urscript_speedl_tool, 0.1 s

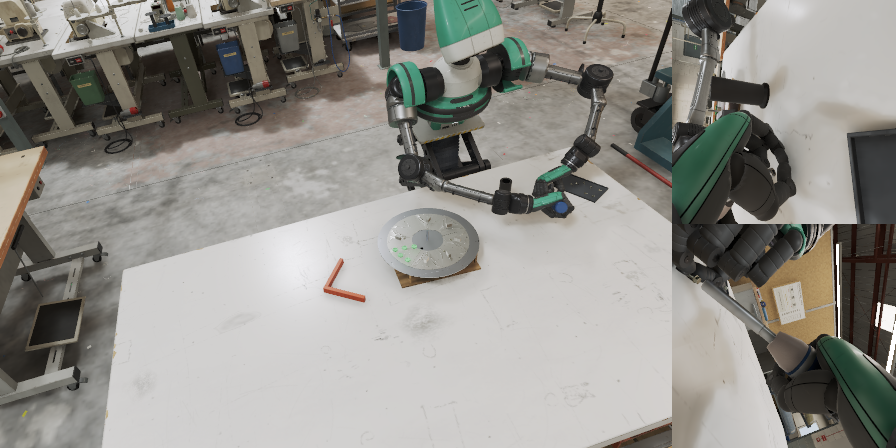R 601 1013 1079, 67 58 -45, 74 -55 39, 0, tips 35 64 103, 20 37 69, 6 35 69, -9 31 65, -21 30 63. L 581 1064 1219, -11 85 -51, 98 0 -21, 0, tips 18 -39 106, 19 -51 107, 7 -45 63, -11 -43 56, -22 -42 51. Base. Camera 1064, -8 66 75, 99 13 0

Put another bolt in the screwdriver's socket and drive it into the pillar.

speedl(in_tool([0.006, -0.002, 0.005, 0.00, 0.00, 0.00]), a=5) # right
rq_move(255) # right
set_thumb([0.000, 0.000, 0.000]) # right
set_index([0.000, 0.000, 0.000]) # right
set_middle([0.000, 0.000, 0.000]) # right
set_ring([0.000, 0.000, 0.000]) # right
set_little([0.000, 0.000, 0.000]) # right
speedl(in_tool([0.000, 0.000, 0.000, 0.00, 0.00, 0.00]), a=5) # left
rq_move(255) # left
set_thumb([0.000, 0.000, 0.000]) # left
set_index([0.000, 0.000, 0.000]) # left
set_middle([0.000, 0.000, 0.000]) # left
set_ring([0.000, 0.000, 0.000]) # left
set_little([0.000, 0.000, 0.000]) # left
set_base([0.000, 0.000, 0.00])
